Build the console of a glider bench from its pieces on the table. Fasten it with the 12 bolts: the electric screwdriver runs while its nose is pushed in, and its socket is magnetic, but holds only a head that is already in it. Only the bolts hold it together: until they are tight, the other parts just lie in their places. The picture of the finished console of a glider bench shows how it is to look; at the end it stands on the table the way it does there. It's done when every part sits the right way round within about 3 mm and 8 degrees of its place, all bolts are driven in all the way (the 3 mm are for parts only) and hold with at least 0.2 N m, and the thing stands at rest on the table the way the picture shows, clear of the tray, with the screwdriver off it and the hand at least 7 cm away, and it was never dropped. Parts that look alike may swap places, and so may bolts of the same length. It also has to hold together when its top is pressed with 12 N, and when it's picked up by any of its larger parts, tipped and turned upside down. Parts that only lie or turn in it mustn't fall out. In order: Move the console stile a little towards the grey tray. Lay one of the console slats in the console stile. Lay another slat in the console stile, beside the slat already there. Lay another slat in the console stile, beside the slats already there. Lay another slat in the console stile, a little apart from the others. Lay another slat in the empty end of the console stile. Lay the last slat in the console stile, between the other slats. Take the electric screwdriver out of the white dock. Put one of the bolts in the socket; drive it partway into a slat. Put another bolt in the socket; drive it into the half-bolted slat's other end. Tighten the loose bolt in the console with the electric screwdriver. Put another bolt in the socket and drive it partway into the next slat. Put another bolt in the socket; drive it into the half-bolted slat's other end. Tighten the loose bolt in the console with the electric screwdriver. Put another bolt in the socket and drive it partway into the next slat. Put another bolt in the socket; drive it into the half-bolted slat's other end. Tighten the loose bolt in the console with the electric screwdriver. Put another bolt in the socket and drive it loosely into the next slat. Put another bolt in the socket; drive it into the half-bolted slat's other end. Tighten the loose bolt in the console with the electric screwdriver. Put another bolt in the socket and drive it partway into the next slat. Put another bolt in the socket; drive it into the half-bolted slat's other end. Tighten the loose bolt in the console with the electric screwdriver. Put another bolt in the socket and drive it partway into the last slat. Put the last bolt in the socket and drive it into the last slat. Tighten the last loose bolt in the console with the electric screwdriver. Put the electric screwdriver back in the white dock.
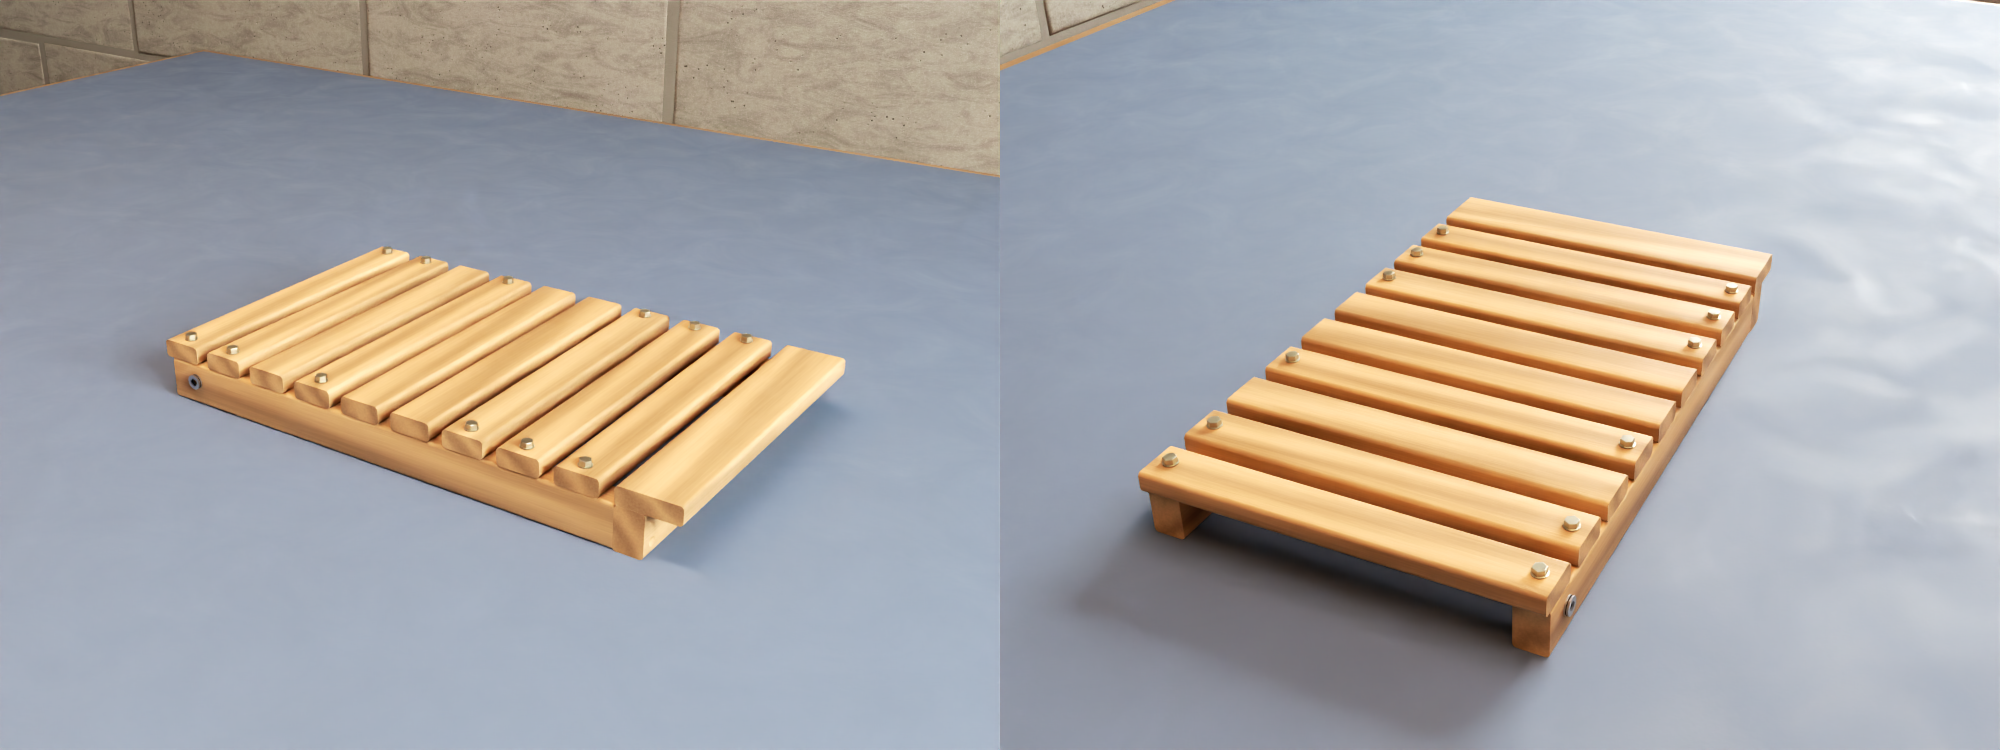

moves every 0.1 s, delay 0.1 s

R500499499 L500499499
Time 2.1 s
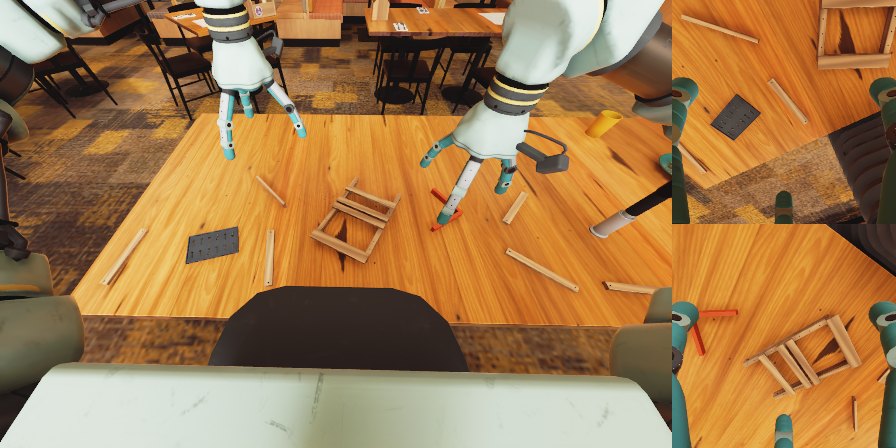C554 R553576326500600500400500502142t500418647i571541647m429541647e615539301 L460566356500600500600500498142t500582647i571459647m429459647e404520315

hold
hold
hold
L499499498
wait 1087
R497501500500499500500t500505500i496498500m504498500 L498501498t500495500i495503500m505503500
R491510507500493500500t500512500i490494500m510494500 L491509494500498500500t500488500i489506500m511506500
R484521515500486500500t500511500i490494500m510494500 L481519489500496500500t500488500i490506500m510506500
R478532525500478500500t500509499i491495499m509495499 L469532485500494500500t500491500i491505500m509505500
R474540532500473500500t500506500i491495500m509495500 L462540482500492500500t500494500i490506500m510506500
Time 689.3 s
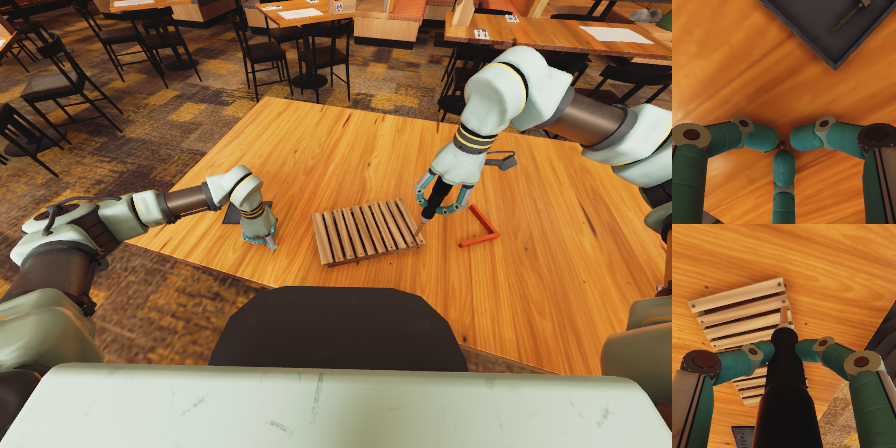C554 R553597336496600500449498414022t500482646i517510646m482510647e616552302 L445650342500600500537500593013t500515632i512493632m487492632e387582304

L500483496500527500500
L499487494500542500500
L498489493500552500500
L498490491500556500500
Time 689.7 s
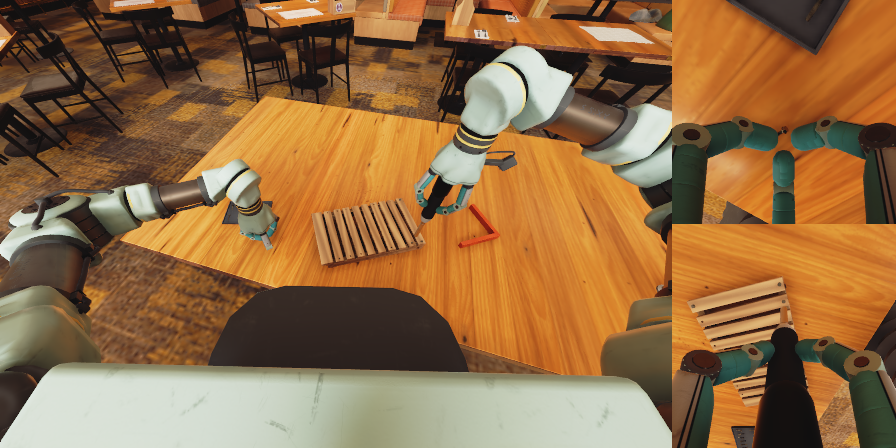C554 R553597336496600500449498414022t500482646i517510646m482510647e616552302 L445645341500600500570500571013t500515632i512493632m487492632e385576305

L498490491500557500500
L497491491500552500500
L498494493500535500500
hold
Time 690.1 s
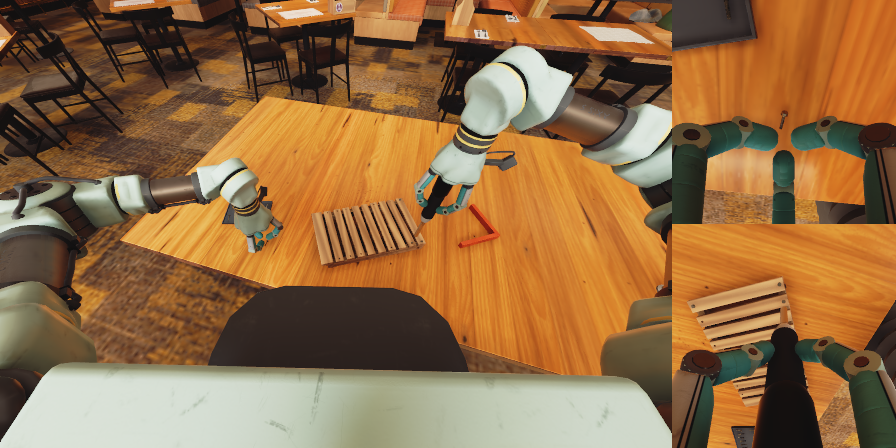C554 R553597336496600500449498414022t500482646i517510646m482510647e616551302 L444643339500600500597500524013t500515632i512493632m487492632e383570305

L500498498
hold
hold
hold
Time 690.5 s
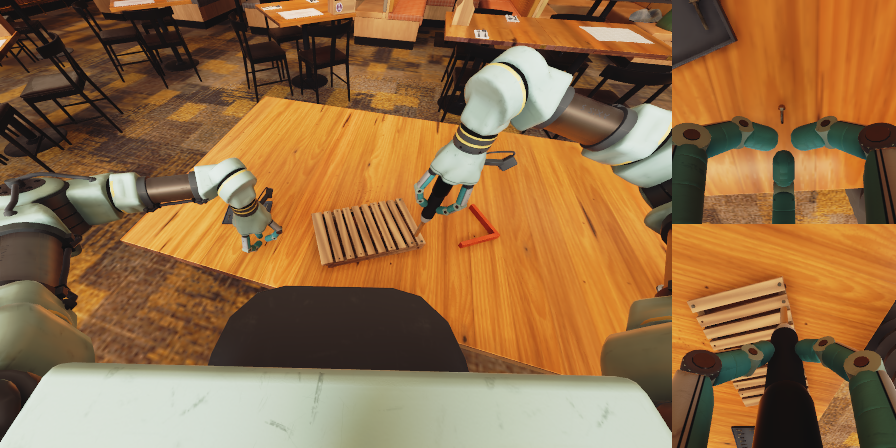C554 R553597336496600500449498414022t500482646i517510646m482510647e616552302 L444643339500600500599500515013t500515632i512493632m487492632e383570305

L500499499500500500500
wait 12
L499506499
L498516499
Rm529487482 L498522499
L499521500
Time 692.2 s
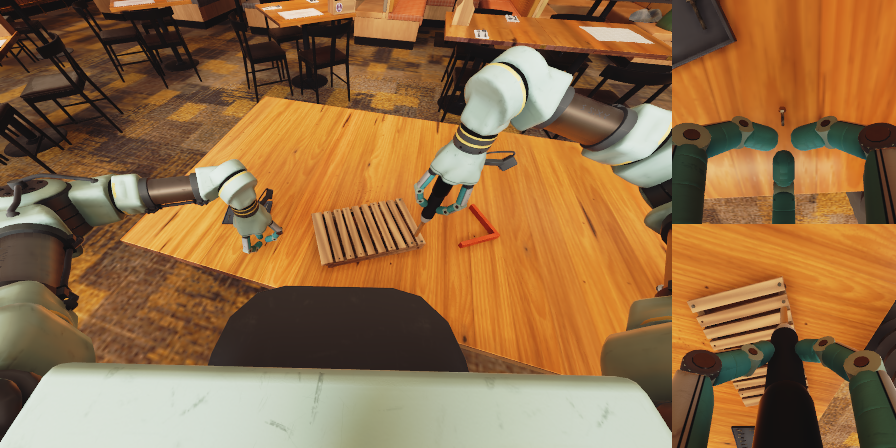C554 R553597336496600500449498414022t500483646i517510646m482510647e616552302 L444647339500600500599500515013t500515632i512493632m487492632e384572305

L500515500
L501510499
hold
L500502498
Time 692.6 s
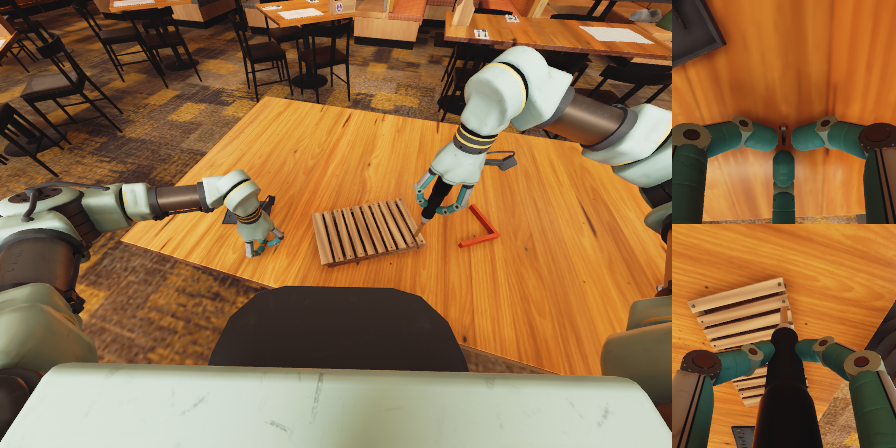C554 R553597336495600500449498414022t500483646i517510646m482510647e616552302 L444651339500600500599500515013t500515632i512493632m487492632e384575305

hold
Lt500496501i496502501m503503501
hold
Lt500496501m503503501
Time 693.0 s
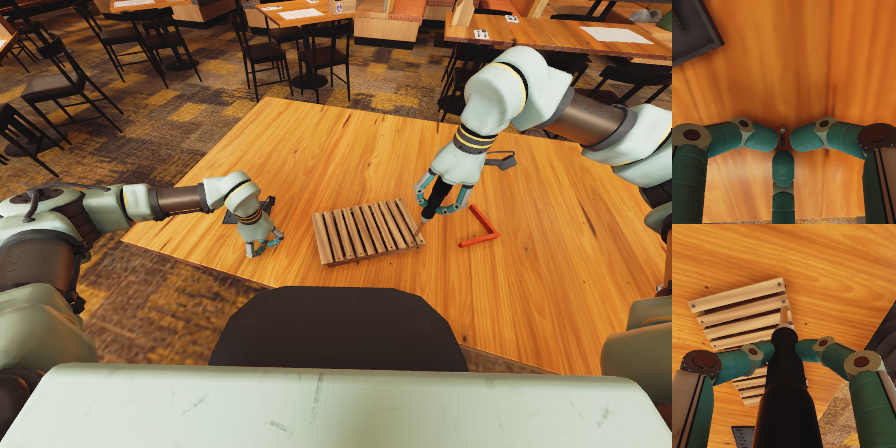C554 R553597336495600500449498414022t500483646i517510646m482510647e616552302 L444651339500600500599500515007t500511632i510494633m490494632e384575305

Lt500496500i496503500m504503500
Lt500495500i496503500m504503500
Li496503500m504502500
Li498501500m504502500
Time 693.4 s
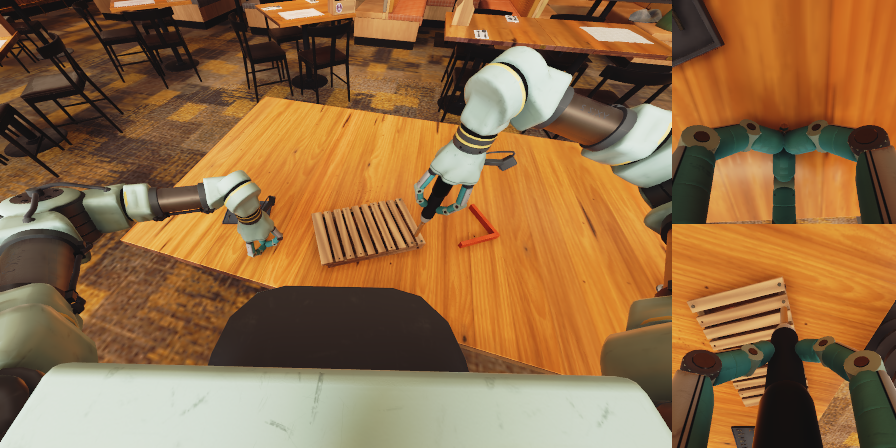C554 R553597336495600500449498414022t500483646i517510646m482510647e616552302 L444651339500600500599500515000t500508633i507496633m492496633e384575305

Lt500499499i498501498m502501498
Lt500497497i495503496m504503496
hold
L499499499
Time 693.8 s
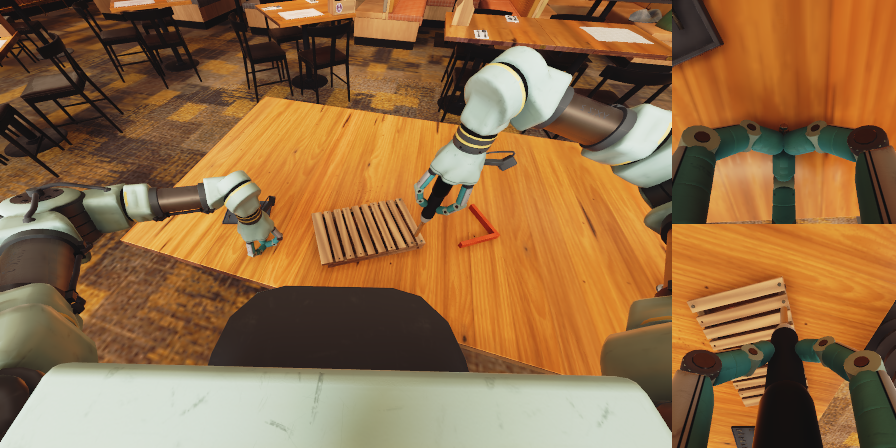C554 R553597336495600500449498414022t500483646i517510646m482510647e616552302 L444651339500600500599500515000t500508632i507496632m493496632e384575305

L499489499t500497499
L499479499
L500472499
L500474498
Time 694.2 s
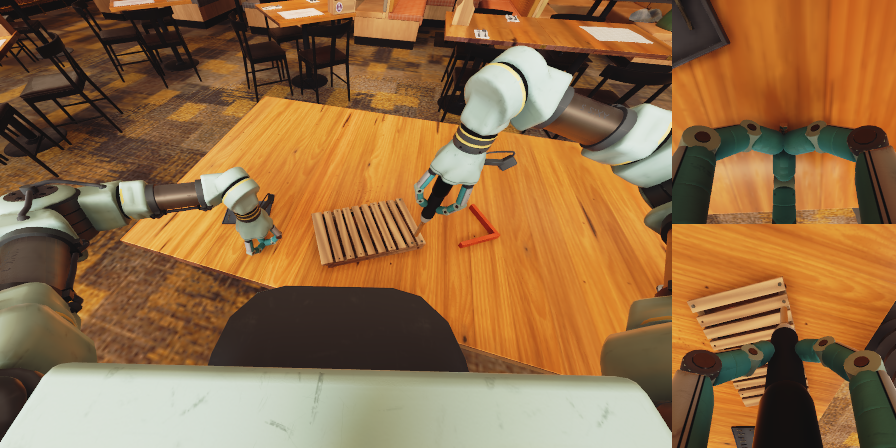C555 R553597336496600500449498414022t500483646i517510646m482510647e616551302 L444645339500600500599500515000t500508632i507496632m493496632e384572305

L500482498
hold
hold
hold
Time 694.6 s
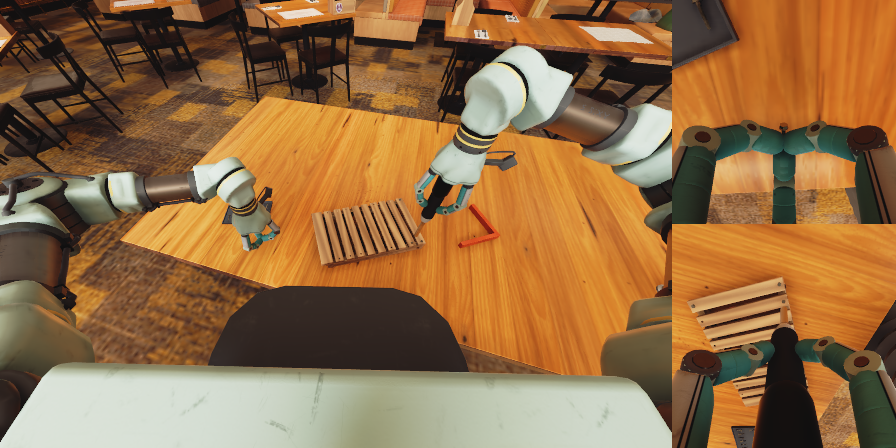C554 R553597336496600500449498414022t500483646i517510646m482510647e616551302 L444642339500600500599500515000t500508632i507496632m493496632e383570305

hold
hold
hold
hold
hold
hold
hold
hold
hold
hold
Rm528486482
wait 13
R500489498 L500491499
R500473497 L500476500
R498455497 L503465500505506495500
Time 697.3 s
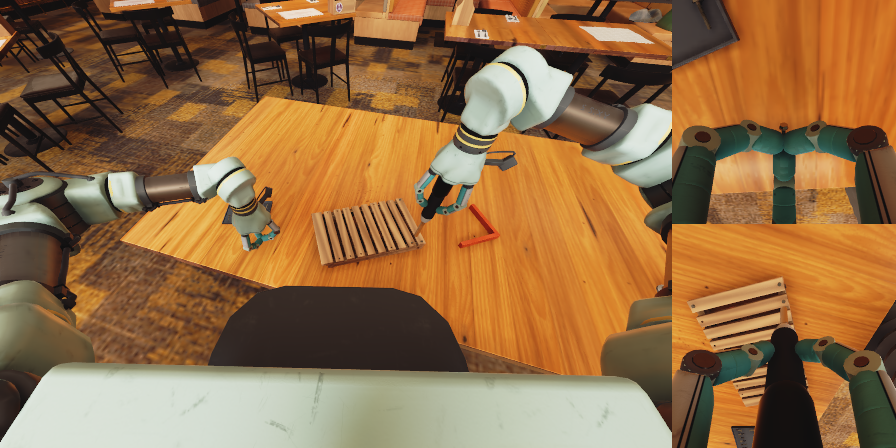C555 R553595335496600500448498414022t500483646i517510646m482510647e616550302 L444640339500600500599500515000t500508632i507496632m493496632e383568305

R495441498 L507462501514516488500
R486436500500501500500m529487482 L513464501523527481500
R472438501 L517466502529534476500
R457449503500502500500 L519467503532537473500
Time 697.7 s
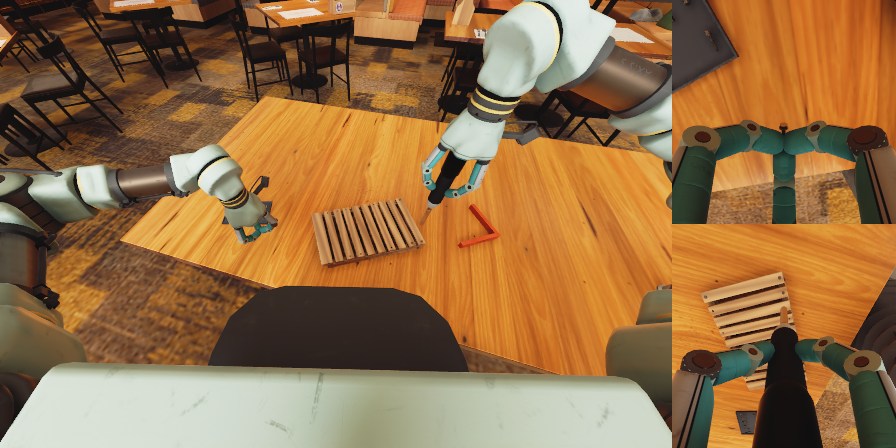C554 R551578336495600500448498415022t500483646i517510646m482510647e611537304 L447629340515598515599485495000t500507632i507496632m493496632e374565297

R445461506500503500500 L519468504533537471500
R440473507500504500500 L518469505531533469500
R439480508 L517471505527525466500
R442485507500503500500 L516473506522517464500e487523463
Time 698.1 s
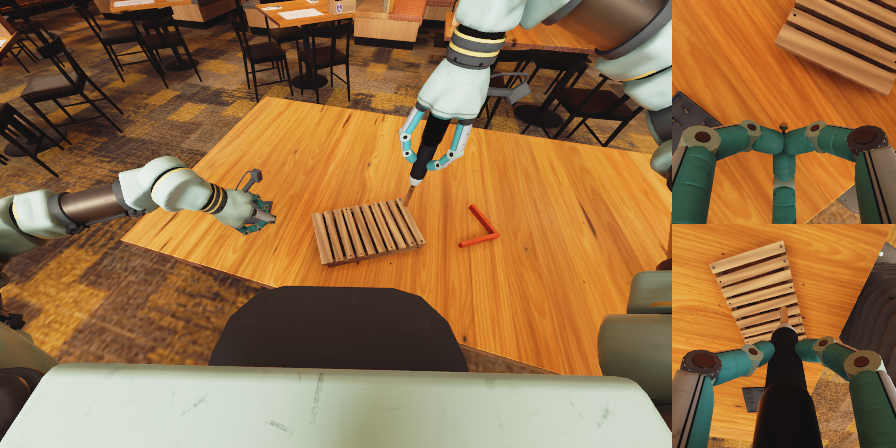C554 R531565338496600500445497417022t500483646i517510646m482510647e595529314 L456617342560573533575464444000t500507632i507496632m493496632e364568281

R445486505500503501500 L516474506518513464500m504502498e496535470
R447488504500503501500 L515476506516511465500e505548477
R446487504501503501500 L517477506515510466500
R442485507501503500500 L521478507515510466500t500497498
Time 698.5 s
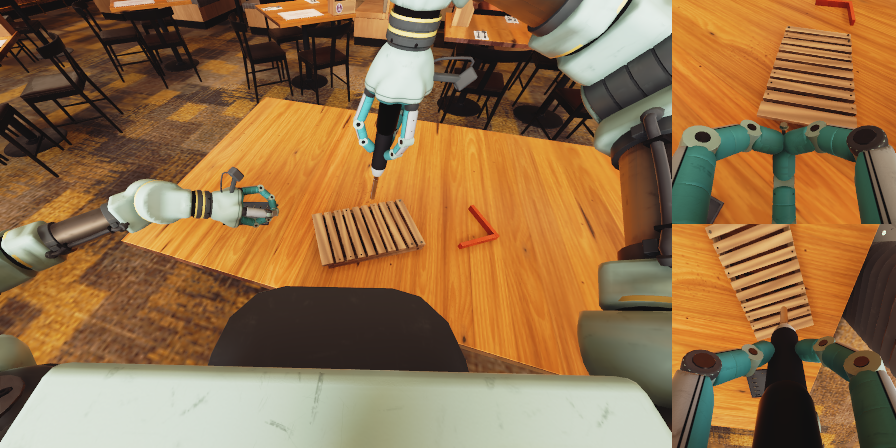C554 R515563340495600499442497418022t500483646i517510646m482510647e578527320 L461611343585542532551453428000t500507632i507496632m494496632e364582272

R438482509501503500500 L525481509513508471500
R434484509500504500500 L529489509
R434485508e430490502 L526495507504502491500
R436486507500504501500
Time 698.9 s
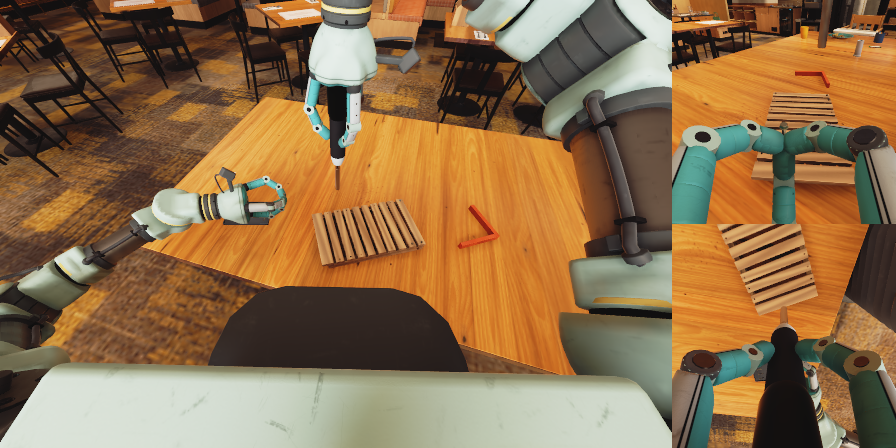C554 R493558343496600500439497421022t500483646i517510646m482510647e556521322 L470604346595512528530451418000t500507632i507496632m494496632e372598273

R445487506501503501500m528486482
R458489503 L503499499
R474497501
R488507501
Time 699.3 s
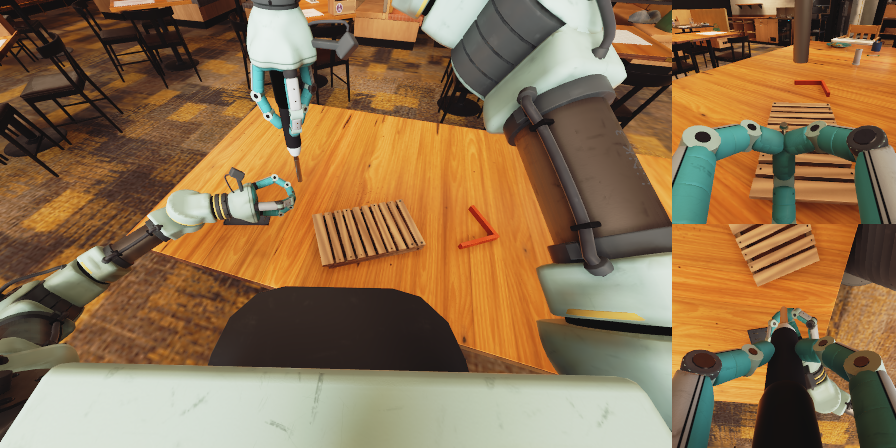C554 R475555346496600500437497423022t500483646i517510646m482510647e539519320 L473605347596510528529451418000t500507632i507496632m494496632e374599275

R497515501
R501518501
R502515499
R501508498
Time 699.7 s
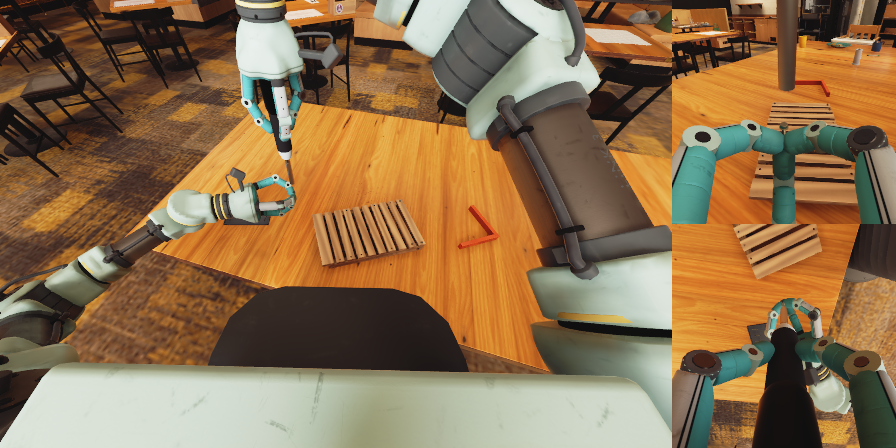C555 R473561347495600500437497423022t500483646i517510646m482510647e539523322 L473605347595510528529451418000t500507632i507496632m494496632e374599274

hold
hold
hold
hold
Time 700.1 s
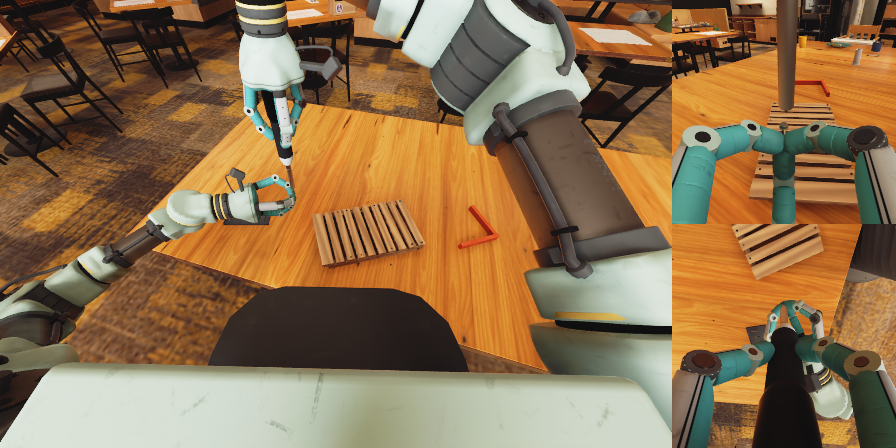C554 R473562346495600500437497423022t500483646i517510646m482510647e539524322 L473605347596510528529451418000t500507632i507496632m494496632e374599275

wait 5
Ri474486482
hold
hold
Ri473487483
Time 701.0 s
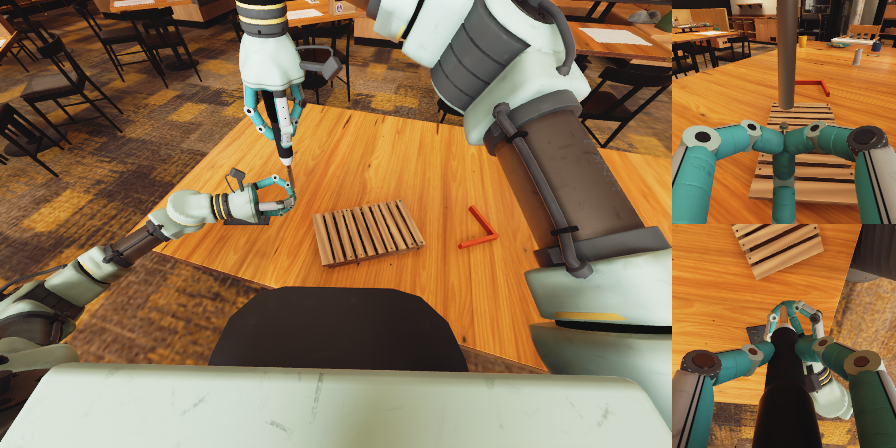C554 R473562346495600500437497423022t500483646i517509646m482510647e539524322 L473605347596510528529451418000t500507632i507496632m494496632e374599275

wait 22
L501497499
L501495498
L501492498
L502491497
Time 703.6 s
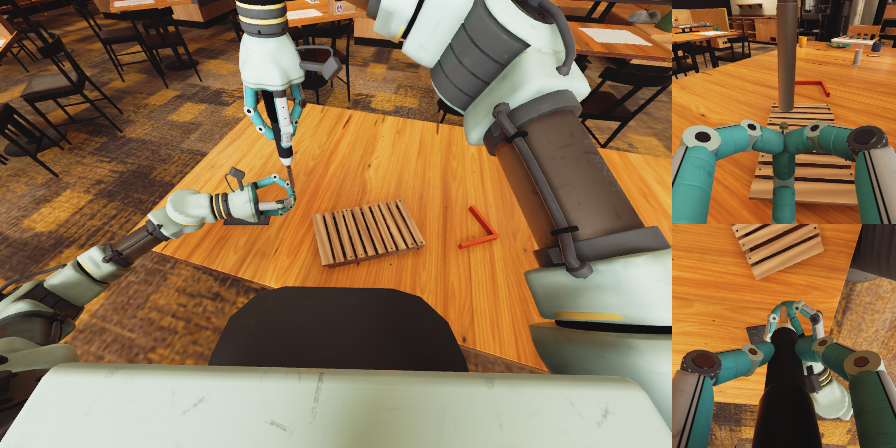C554 R473562346495600500437497423022t500483646i517509646m482510647e539524322 L473604347595510528529451418000t500507632i507496632m494496632e373598275

L502491497
L502493498
hold
L501497499
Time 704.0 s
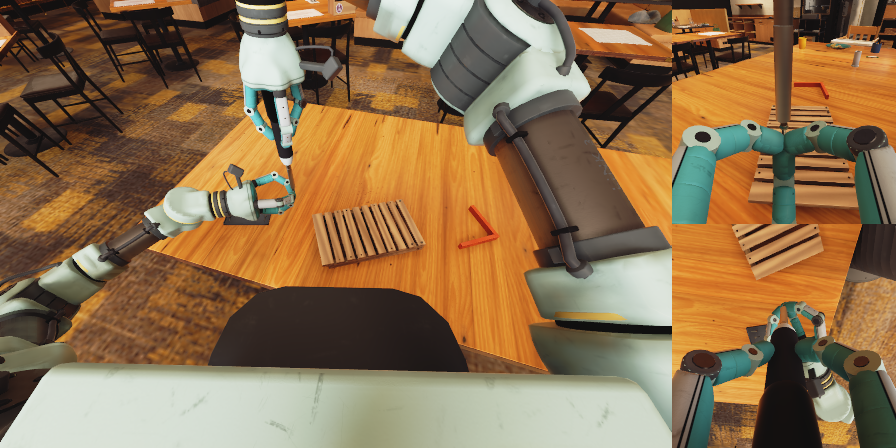C554 R473562346495600500437497423022t500483646i517509646m482510647e539524322 L473602347596510528529451418000t500507632i507496632m494496632e373597275

hold
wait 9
Ri473488483
hold
hold
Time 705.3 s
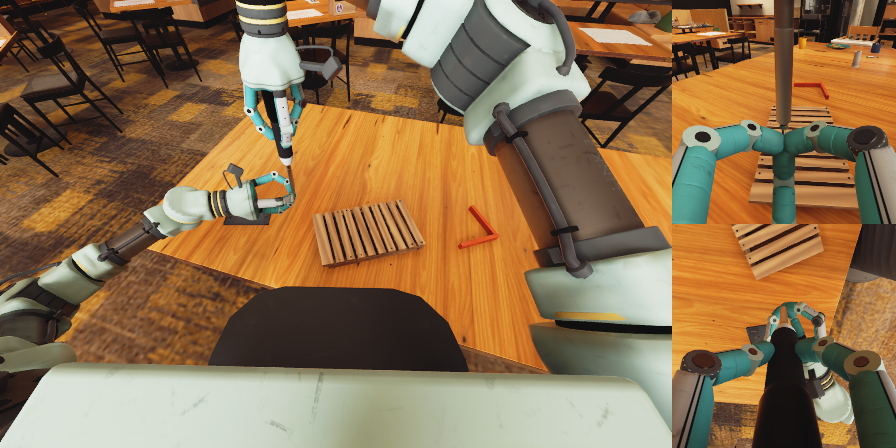C554 R473562346495600500437497423022t500483646i517510646m482510647e539524322 L473602347596510528529451418000t500507632i507496632m494496632e373597275

hold
L502498499
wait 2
Ri473487483 L501497499
L501496499
L501495500
L501495499
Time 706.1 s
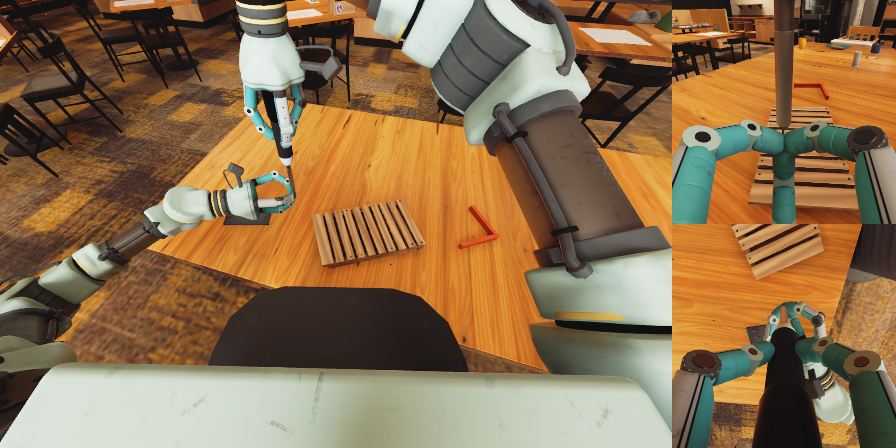C554 R473562346495600500437497423022t500483646i517510646m482510647e539524322 L473601347596510528529451418000t500507632i507496632m494496632e373597275

L501495499
L501495498
L501495498
hold
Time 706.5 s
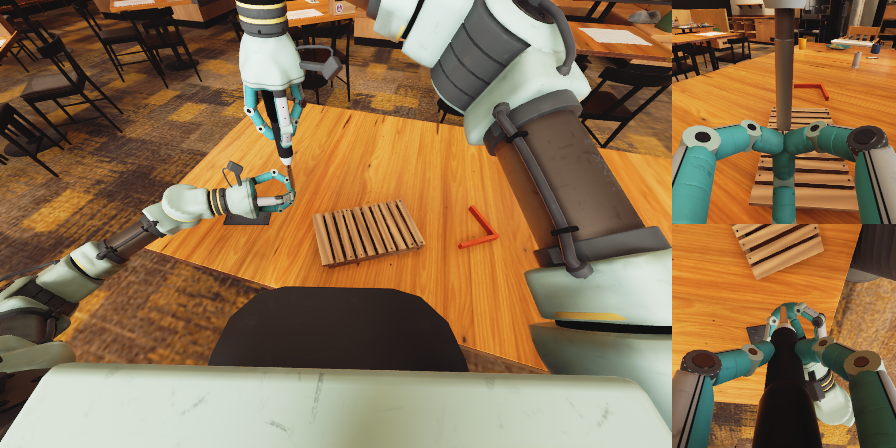C554 R473562346495600500437497423022t500483646i517510646m482510647e539524322 L473600347595510528529451418000t500507632i507496632m493496632e373596275

Lm505503497
Lt500496497i494504495m505503496
Li493504495m506504496
Lt500495497m507504495
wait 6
L501497499
hold
hold
L501498499t500496497i494504495m505504496
Lt500497498i495503497m504503497
L501500499t500498498i496503497
L501501499m503502498
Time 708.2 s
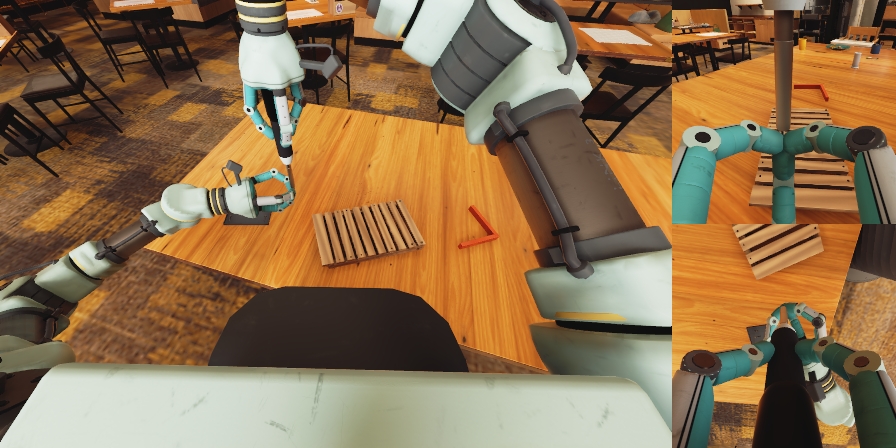C554 R473562346495600501437498423022t500483646i517510646m482510646e539524322 L473600347596510528529451418000t500507633i507495633m493496632e373596275

L501503499t500499499i497502498
L501505498m502502499
L502507498
L502509498m502501499
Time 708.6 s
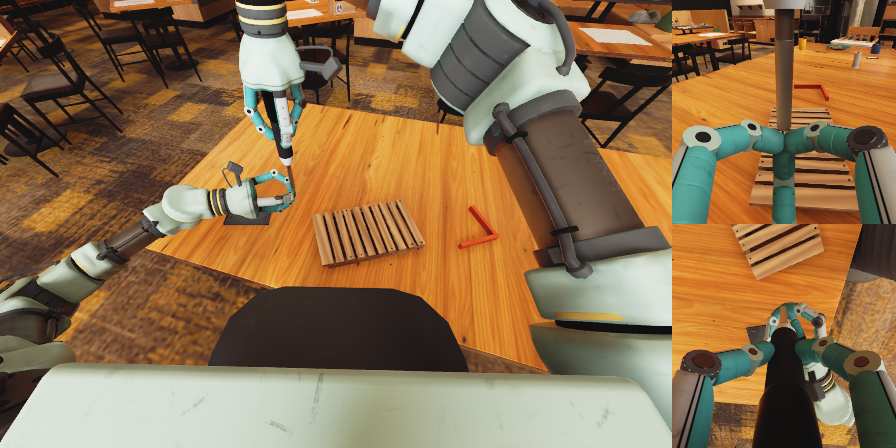C554 R473562346496600500437498423022t500483646i517510646m482510647e539524322 L473601347596510528529451418000t500508633i507496633m493496632e373597275

L502507498
hold
L501501499i498501498
hold
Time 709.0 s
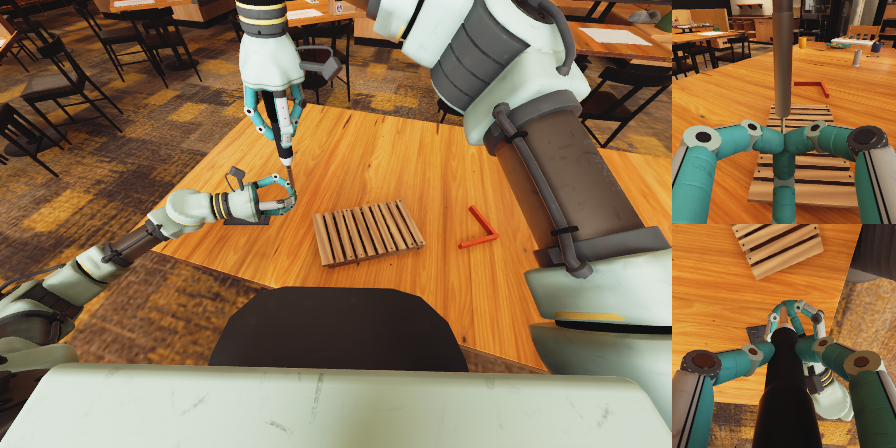C554 R473562346495600500437497423022t500483646i517510646m482510647e539524322 L473604347596510528529451418000t500508633i507496633m493496632e374598275

L501498499
hold
hold
hold
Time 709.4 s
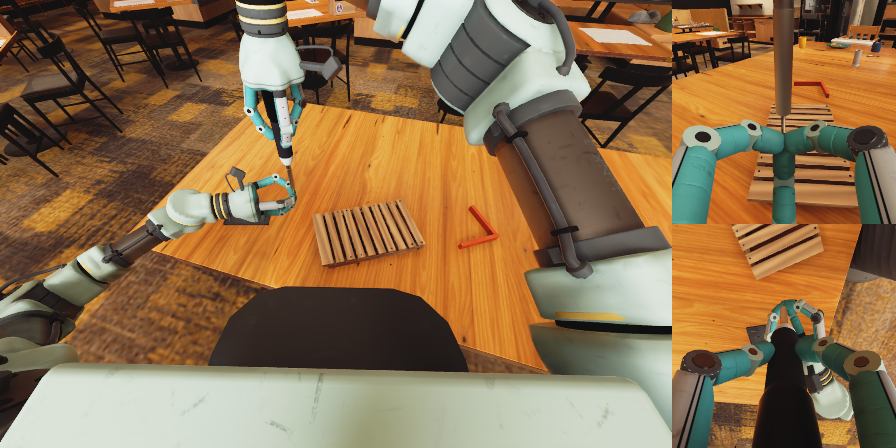C554 R473562346495600500437497423022t500483646i517510646m482510647e539524322 L473604347596510528529451418000t500508633i507496633m493496632e374598275

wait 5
Li498501499
Ri474487483
hold
hold
hold
hold
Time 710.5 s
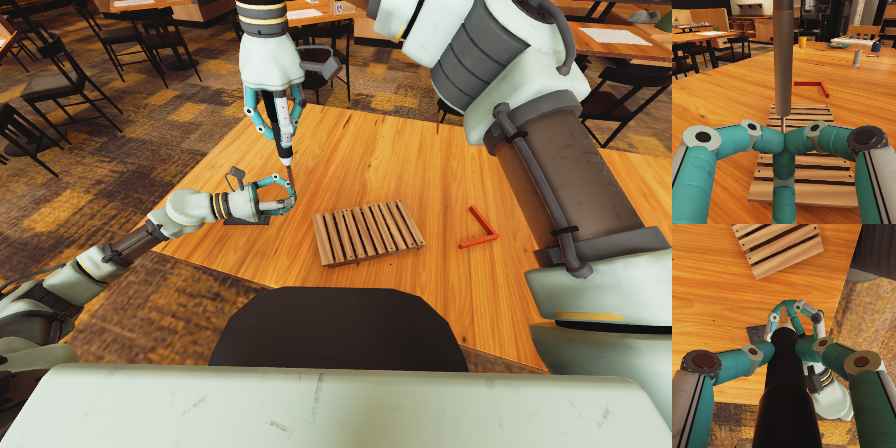C554 R473562346495600500437497423022t500483646i517510646m482510647e539524322 L473604347596510528529451418000t500508633i507496633m493496632e374598275

hold
hold
hold
hold
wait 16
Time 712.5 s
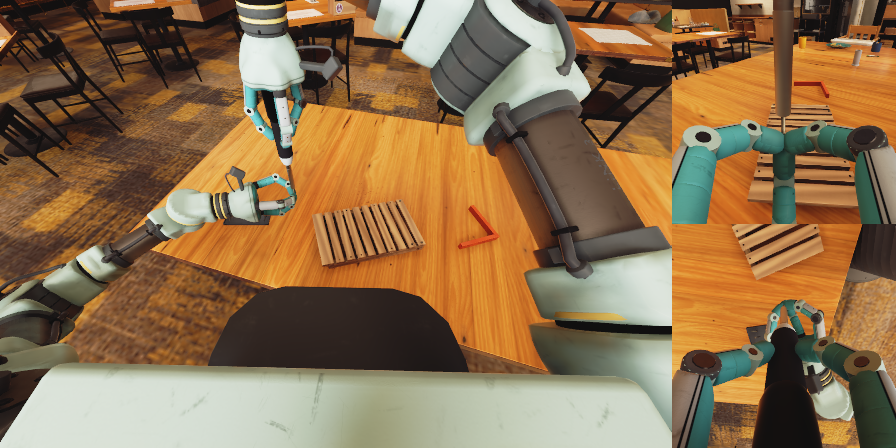C554 R473562346495600500437497423022t500483646i517510646m482510647e539524322 L473604347596510528529451418000t500508633i507496633m493496632e374598275

hold
hold
hold
hold
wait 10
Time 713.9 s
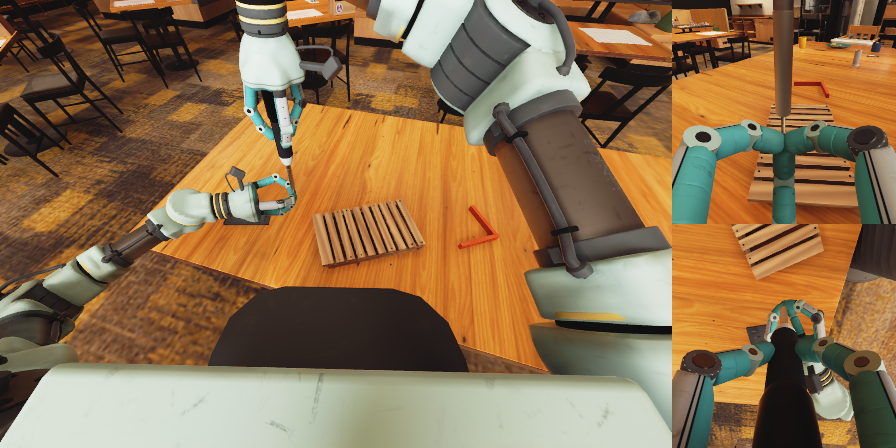C554 R473562346495600500437497423022t500483646i517510646m482510647e539524322 L473604347596510528529451418000t500508633i507496633m493496632e374598275

hold
hold
hold
hold
hold
hold
hold
Rm528487482
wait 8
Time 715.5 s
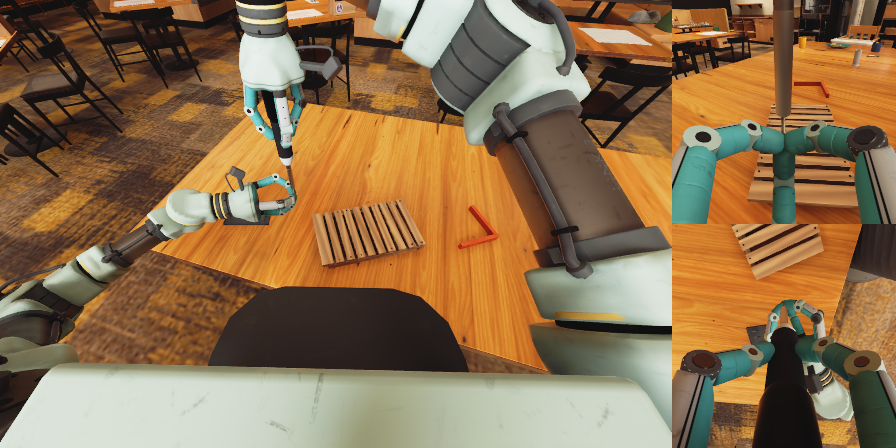C554 R473562346495600500437497423022t500483646i517509646m482510647e539524322 L473604347596510528529451418000t500508633i507496633m493496632e374598275

hold
hold
hold
hold
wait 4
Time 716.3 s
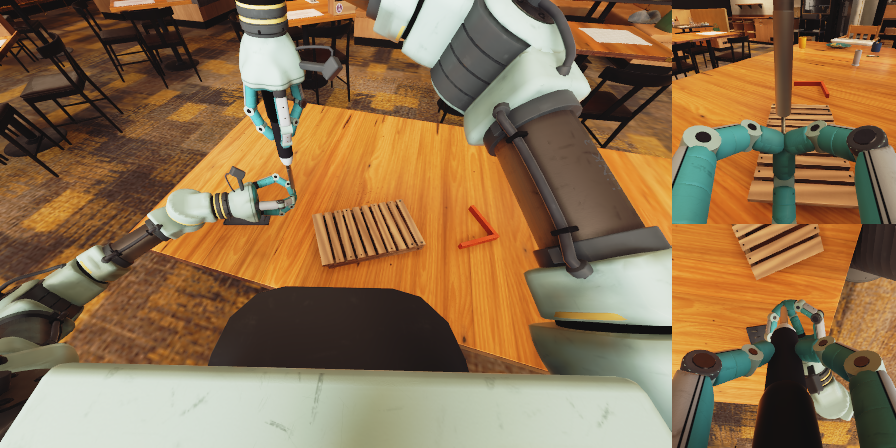C554 R473562346495600500437497423022t500483646i517509646m482510647e539524322 L473604347596510528529451418000t500508633i507496633m493496632e374598275

hold
hold
hold
hold
Rm528486482
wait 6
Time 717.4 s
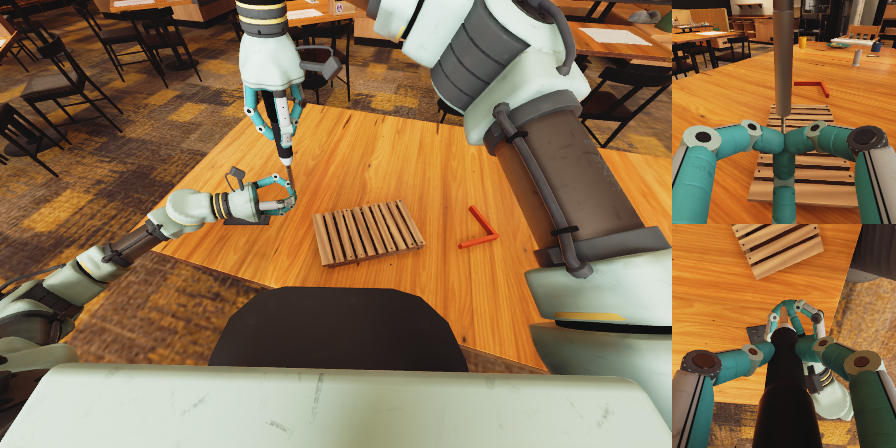C554 R473562346495600500437497423022t500483646i517509646m482510647e539524322 L473604347596510528529451418000t500508633i507496633m493496632e374598275

hold
hold
hold
hold
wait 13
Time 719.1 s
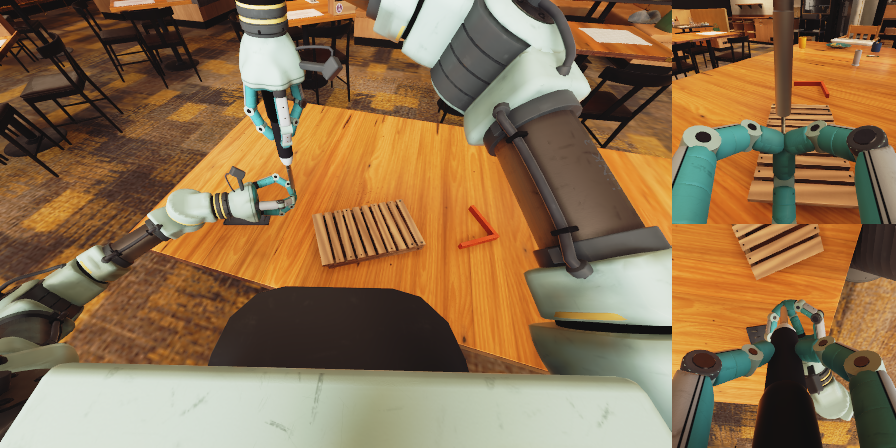C554 R473562346495600500437497423022t500483646i517509646m482510647e539524322 L473604347596510528529451418000t500508633i507496633m493496632e374598275

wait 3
R509497502 L494501496t500499499m501500499
R522495507500499500500 L483506494t500502500i501499500m498499500
R539497514500498500500 L468513496497497508500t500505500i504498500m495497500
R554502519500497500500 L456518503491493520500t500506500i505497500
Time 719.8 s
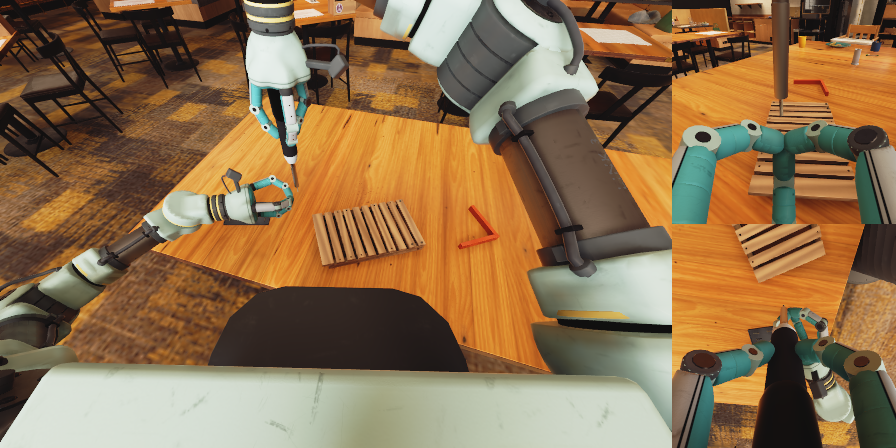C554 R479561349495600500438497422022t500483646i517510646m482510647e544523323 L469606346595512528530451419003t500510633i508495633m491495632e372598271

R563509523500496500500 L448521511486489531500
R566513525500496500500 L445523517483487538500
R566514526500496500500 L446524520483486539500
R564513525500497500500 L449524520483485539500
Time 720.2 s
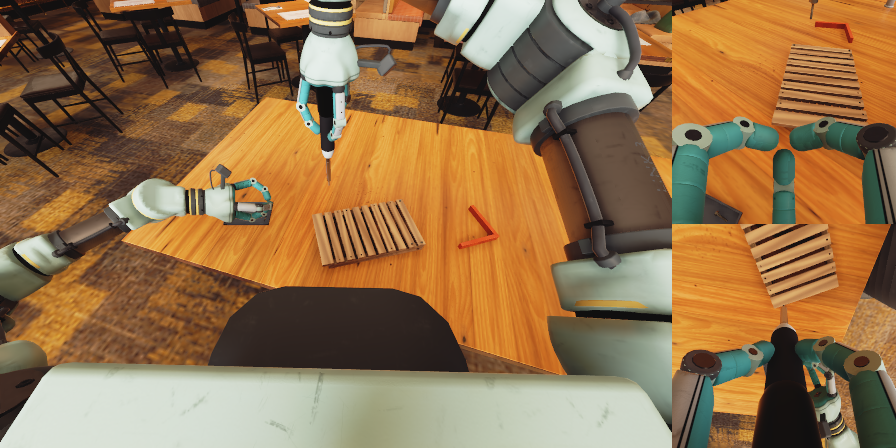C554 R502566358495600500441497419022t500483646i517509646m482510647e561526324 L449616351575556534562457434012t500514632i512493633m488493632e363578273

R563513524500497500500 L456521518483480532500
R564514524500496500500 L466516515483474522500
R564514525500496500500e535513495 L475512511483466512500
R564514526500496500500 L481510507483460505500
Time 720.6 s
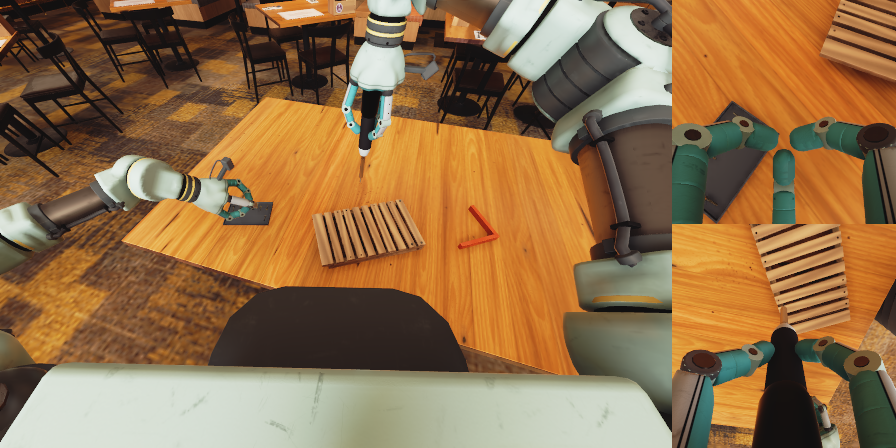C555 R523572367495600500445497417022t500483646i517509646m482510647e576529322 L436623357548579538587464466012t500514632i512493633m488493632e364572278

R562517526500497500500 L483509506484456502500
R559523524500497500500 L482509506484454501500
R548530519500497500500 L482510507484453501500
R533535512 L483510508484453501500
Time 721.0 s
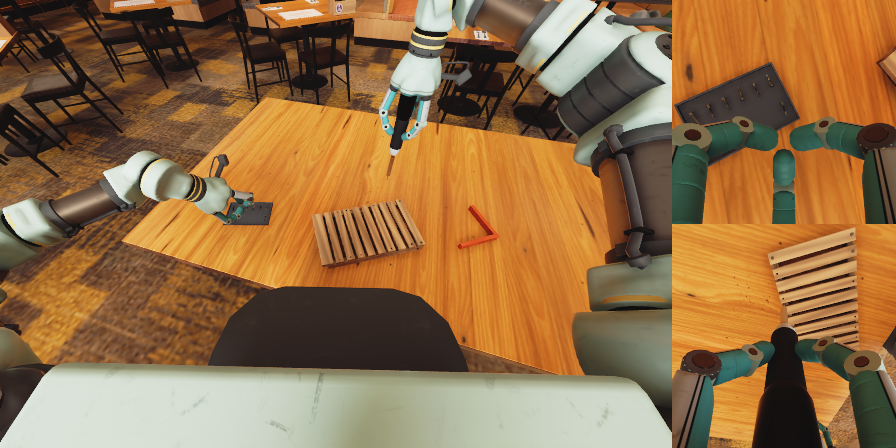C554 R541580375495600499448496415022t500483646i517509646m482510647e585534320 L429627359525587542591464521012t500514632i512493633m488493632e366573282

R518540506 L484511509484453501500
R508543502 L484511509484454501500
R502543500 L483511509484454501500
R501539500 L483511509484454501500
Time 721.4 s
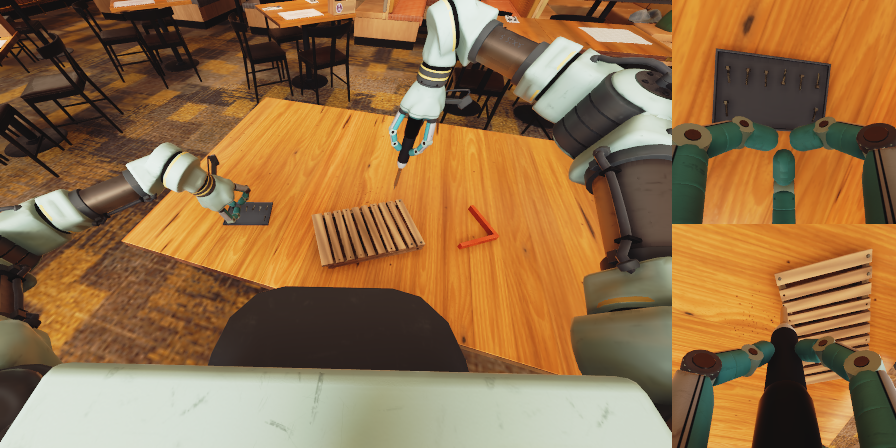C555 R544593377495600499449496414022t500483646i517509646m482510647e588543320 L423631362507594534571471565012t500514632i512493633m488493632e371574290

R500532499 L483512508484454501500
R500523498 L482512508484454501500
R500513498 L481512507484454501500
L481512508484454501500
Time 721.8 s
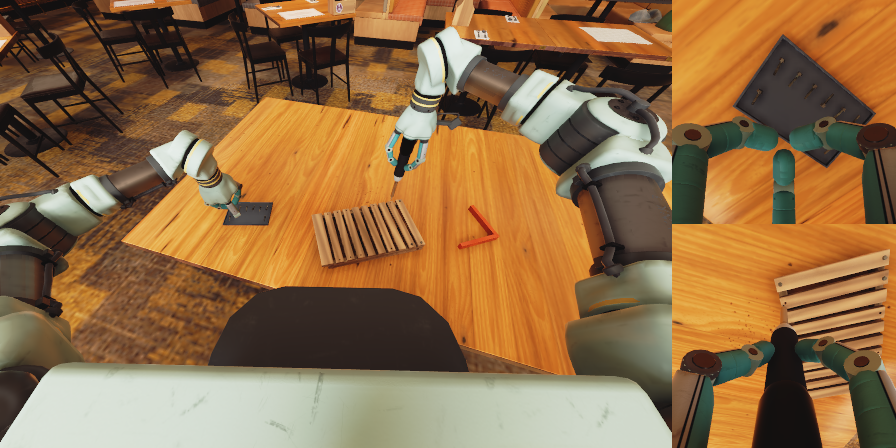C555 R544603377495600499448497414022t500483646i517509646m482510647e589549320 L416636364493599515526487596012t500514632i512493633m488493632e379575299

L482512508484456501500
L483512508485458501500
L487508506489468501500
L493504503493481501500
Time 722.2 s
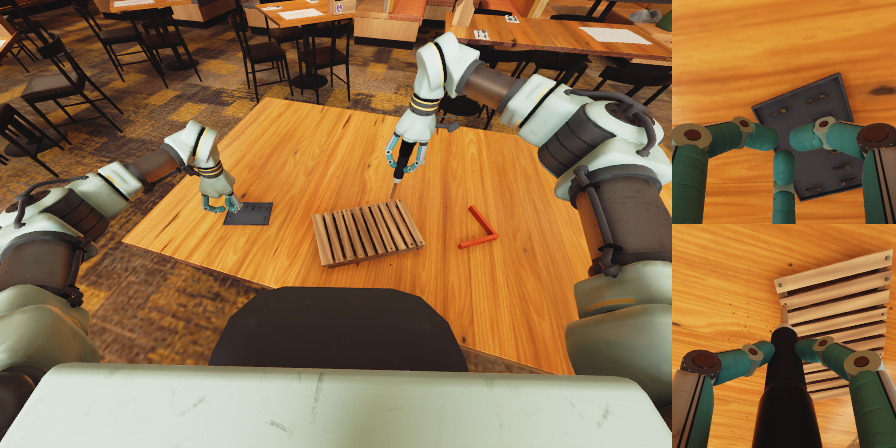C555 R544604377495600499448497414022t500483646i517509646m482510647e589550320 L410641367490599493478505598012t500514632i512493633m488493632e387576306

hold
hold
hold
hold
Ri473487483
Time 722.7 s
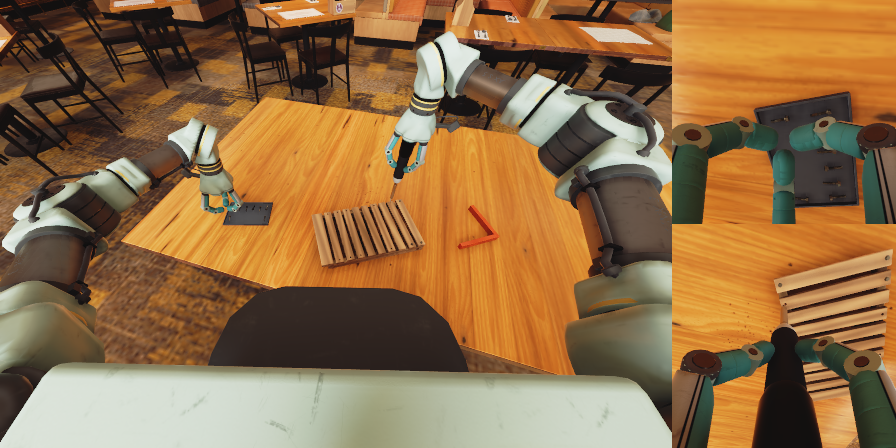C555 R544604377495600499448497414022t500483646i517509646m482510647e589550320 L410641367490599489472507596012t500514632i512493633m488493632e389576308

hold
hold
hold
hold
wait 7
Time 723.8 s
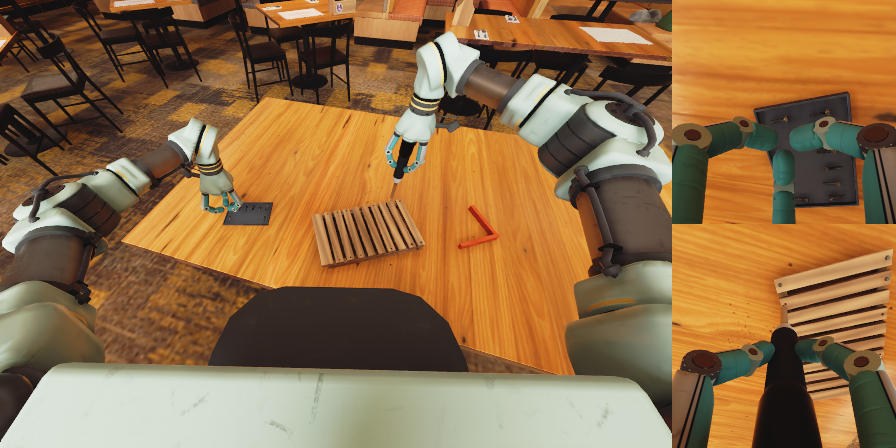C555 R544604377495600499448497414022t500483646i517509646m482510647e589550320 L410641367490599490472507596012t500514632i512493633m488493632e389576308

hold
hold
hold
hold
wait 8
